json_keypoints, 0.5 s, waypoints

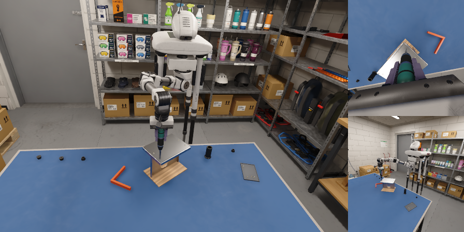R 827 -180 1089, 0 0 -100, 2 -100 0, 32. Base. Camera 1649 -239 1700, -86 12 -50, 10 99 7
{"arm": {"points": [827.1, -179.4, 1209.2, 826.4, -153.8, 1089.1, 827.7, -205.6, 1089.2]}, "base": [0.0, 0.0, 0.000]}

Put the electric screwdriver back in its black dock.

{"arm": {"points": [824.5, -174.3, 1224.2, 823.8, -164.5, 1104.2, 825.0, -184.7, 1104.3]}, "base": [0.0, -0.1, 0.000]}
